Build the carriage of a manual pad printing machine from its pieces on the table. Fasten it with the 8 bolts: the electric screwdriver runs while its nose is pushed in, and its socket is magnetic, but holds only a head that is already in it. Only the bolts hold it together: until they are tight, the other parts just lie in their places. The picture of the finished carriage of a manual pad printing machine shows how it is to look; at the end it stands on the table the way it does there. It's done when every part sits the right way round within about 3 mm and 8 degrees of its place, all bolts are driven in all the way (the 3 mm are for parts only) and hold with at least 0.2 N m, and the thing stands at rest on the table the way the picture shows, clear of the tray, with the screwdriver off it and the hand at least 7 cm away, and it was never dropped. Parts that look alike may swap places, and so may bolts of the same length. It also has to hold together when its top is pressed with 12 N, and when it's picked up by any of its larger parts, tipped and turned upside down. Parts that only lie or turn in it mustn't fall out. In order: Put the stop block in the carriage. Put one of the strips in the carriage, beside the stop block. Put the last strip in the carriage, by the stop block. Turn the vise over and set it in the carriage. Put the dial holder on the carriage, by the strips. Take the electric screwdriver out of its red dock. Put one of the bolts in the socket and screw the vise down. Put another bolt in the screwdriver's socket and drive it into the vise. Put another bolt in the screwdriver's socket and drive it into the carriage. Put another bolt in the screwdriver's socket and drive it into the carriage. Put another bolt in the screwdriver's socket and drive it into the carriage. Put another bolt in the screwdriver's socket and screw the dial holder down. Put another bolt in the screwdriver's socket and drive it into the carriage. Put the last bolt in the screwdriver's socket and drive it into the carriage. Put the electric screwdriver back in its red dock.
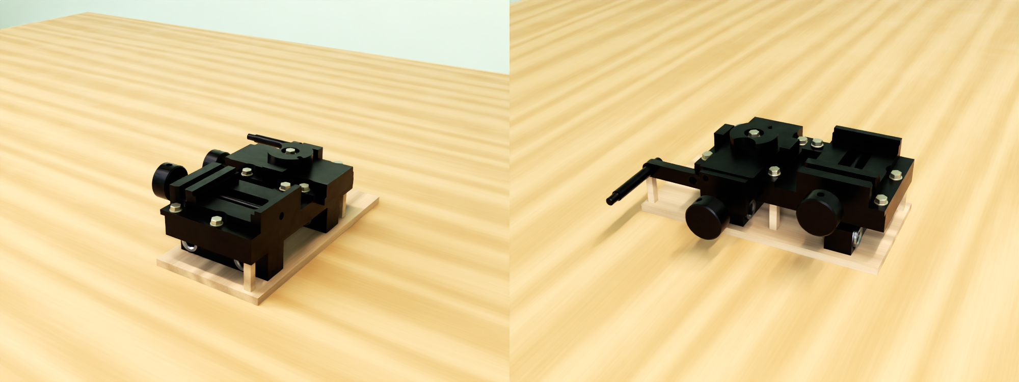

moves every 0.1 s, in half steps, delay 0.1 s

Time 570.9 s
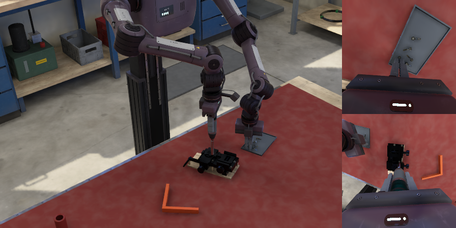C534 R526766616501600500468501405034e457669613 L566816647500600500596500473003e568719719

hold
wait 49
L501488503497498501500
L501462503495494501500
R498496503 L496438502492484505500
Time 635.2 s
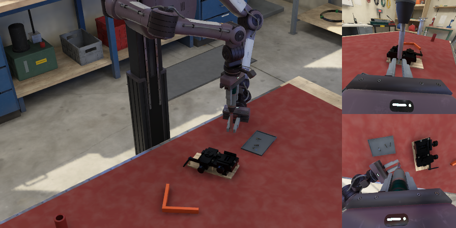C534 R549760650500600499438500422034e485662627 L548795650468515406405500532016e579720757

hold
R497496501500498500500 L497498501500500500494
R487492483500494500500 L508496514504500500500
R473486456500490500500 L521494531509498501500
R461488434500482500500 L528498527526496507500
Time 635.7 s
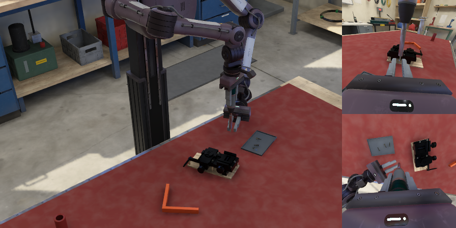C534 R547759647500600499440499420034e484662626 L550795652468517407405498532016e580719758

R452496421500470500500 L531506507549492511500
R451504416500464500500 L529512494563488513500
R456508419500466500500 L524516496567484513500
R467518440500478500500 L523514497568480511500
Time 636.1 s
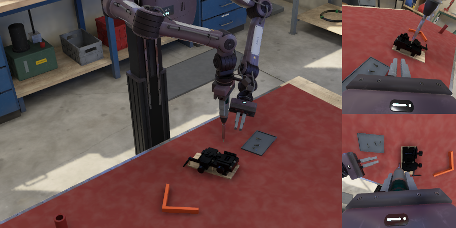C534 R537760628500600500463500407034e471658618 L557797654473553420404477517010e591706761

R479526469498488499500 L524510498568476508500
R490520489 L525510501565472505500
L525510501563470504500
R497498501 L526508500564468499500
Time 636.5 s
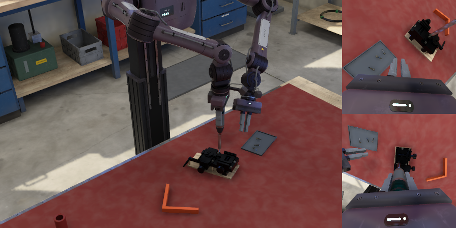C534 R534765623500600499468499405034e469659617 L563800654483585450406472484010e594702750

L529508499564466495500
L530508497559464492500
L528508496556464489500
L520516498541474490500
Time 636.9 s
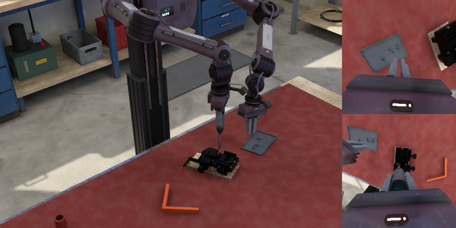C534 R534765623500600499468499405034e469660617 L570802653497599489414492450010e589703727

R498496503 L509526501523486493500
L504522505511494497500
L501508503
hold
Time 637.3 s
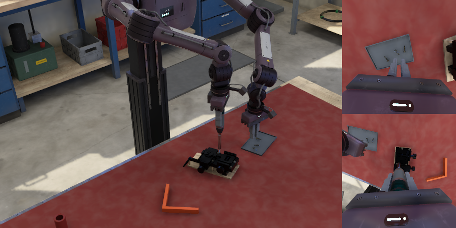C534 R534765623500600499468499405034e469659617 L572806652500600500417500444010e583704719

hold
hold
hold
hold
hold
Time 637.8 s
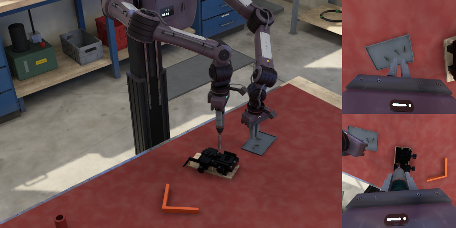C534 R534765623500600499468499405034e469660617 L572806652500600500417500444010e583704719

hold
hold
hold
hold
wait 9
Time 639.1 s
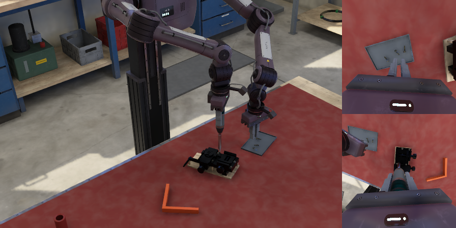C534 R534765623500600499468499405034e469660617 L572806652500600500417500444010e583704719

hold
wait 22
R500502500
R503510499
R502512501
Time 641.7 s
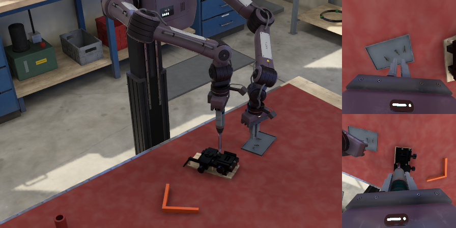C534 R535766623500600499468499405034e469660618 L572806652500600500417500444010e583704719

R501512503e511504505
R498508503
R498504503
R499504502
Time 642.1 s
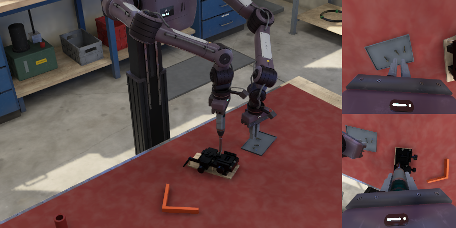C534 R535768623500600499468499405034e471661618 L572806652500600500417500444010e583704719

R499508502
R499510502
R499510502
hold
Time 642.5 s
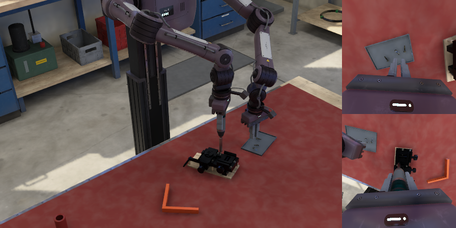C534 R535770623500600499468499405034e471662618 L572806652500600500417500444010e583704718

hold
hold
hold
R499496502
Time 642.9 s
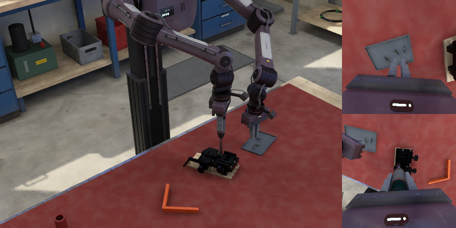C534 R535771623500600499468499405034e471662618 L572806652500600500417500444010e583704719

hold
hold
hold
hold
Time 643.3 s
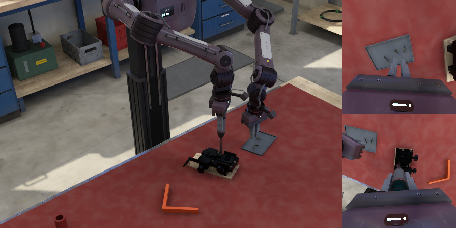C534 R535771623500600499468499405034e471662618 L572806652500600500417500444010e583704719

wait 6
R498498503
hold
hold
R498496503
hold
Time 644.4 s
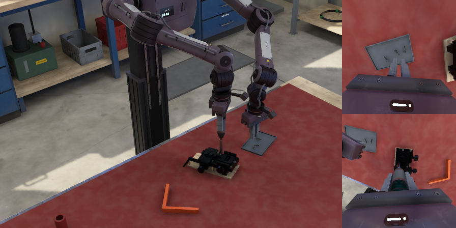C534 R536771623500600499468499405034e471662618 L572806652500600500417500444010e583704719

hold
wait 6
R499502502
R499508502
R496510502
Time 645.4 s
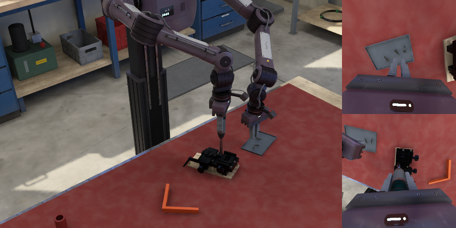C534 R536771623500600499468499405034e472663619 L572806652500600500417500444010e583704719

R496514502
R496516502
hold
R496514502
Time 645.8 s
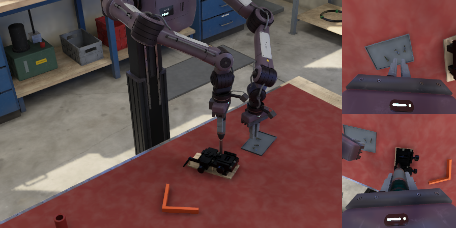C534 R536772624500600499467499405034e472664619 L572806653500600500417500444010e583704718

R496516502
R496516502
R496516502
hold
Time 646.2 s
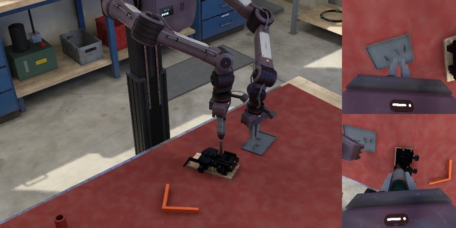C534 R536773624500600499467499405034e472664619 L572806653500600500417500444010e583704718

R496516502
R496516502501500498500
R496516502
hold
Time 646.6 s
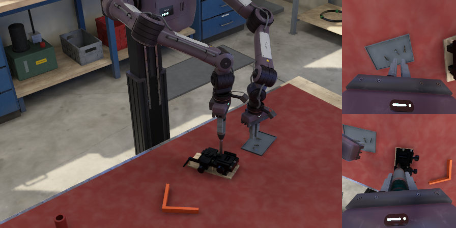C534 R536773623500600499467499405034e472664619 L572806653500600500417500444010e583704718

R496516502
hold
hold
R496516502
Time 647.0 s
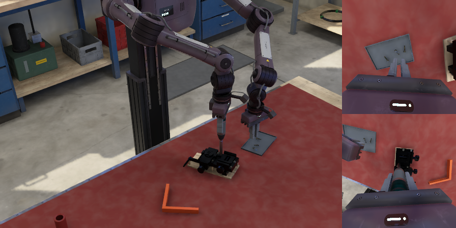C534 R536773623500600499467499405034e472664619 L572806653500600500417500444010e583704718

hold
hold
R496516502
hold
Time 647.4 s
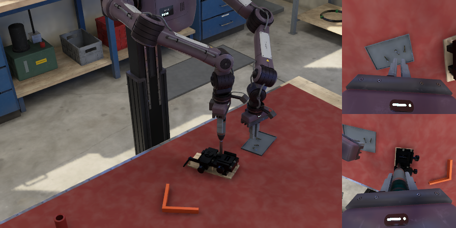C534 R536773623500600499467499405034e472664619 L572806653500600500417500444010e583704718

hold
R496516502
hold
hold
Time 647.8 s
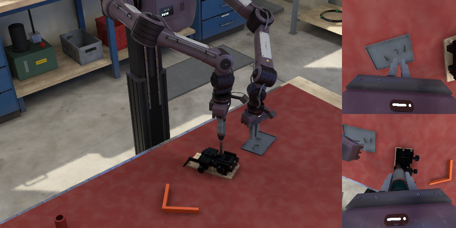C534 R536773623500600500467500405034e472664619 L572806653500600500417500444010e583704718

R498516503
hold
R495516504
hold
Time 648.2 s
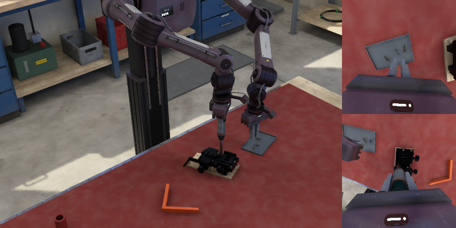C534 R536774623500600499467499405034e473665619 L572806653500600500417500444010e583704718

R496516502
hold
R498516503
hold
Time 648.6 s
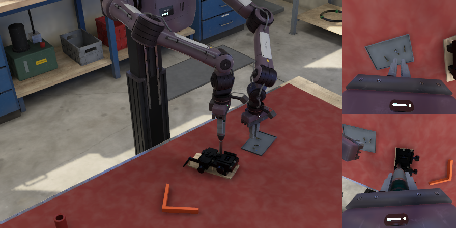C534 R536774623500600499468500405034e473665619 L572806653500600500417500444010e583704718

R498518503
hold
hold
R495516504
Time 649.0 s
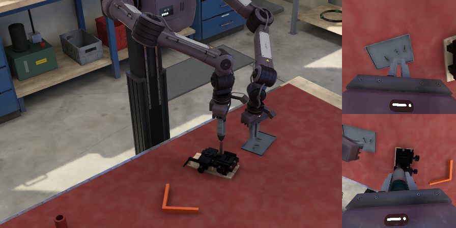C534 R536774623500600499467499405034e473665619 L572806653500600500417500444010e583704718

hold
hold
hold
hold
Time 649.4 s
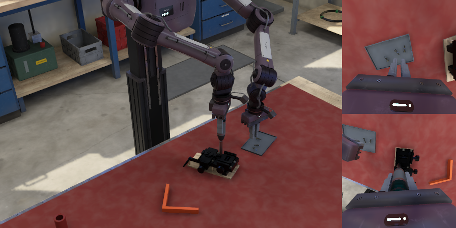C534 R536774623500600499467499405034e472665619 L572806653500600500417500444010e583704718

hold
Re468590495
hold
hold
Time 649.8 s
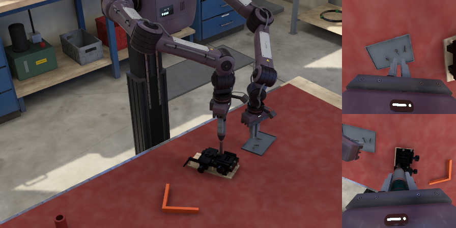C534 R536774624499600498468498405034e471671618 L572806653500600500417500444010e583704718

hold
R498516503
hold
hold
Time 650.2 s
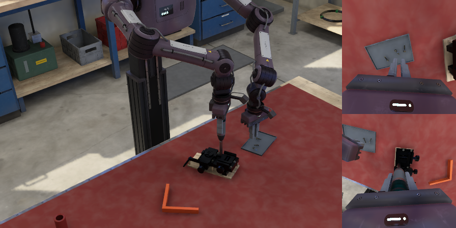C534 R536774623500600499467499405034e468675618 L572806653500600500417500444010e583704718

hold
hold
hold
hold
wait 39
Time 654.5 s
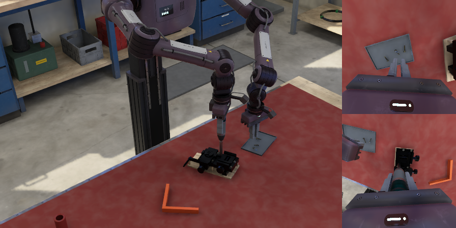C534 R536774623500600499467499405034e468675618 L572806653500600500417500444010e583704718

hold
hold
hold
hold
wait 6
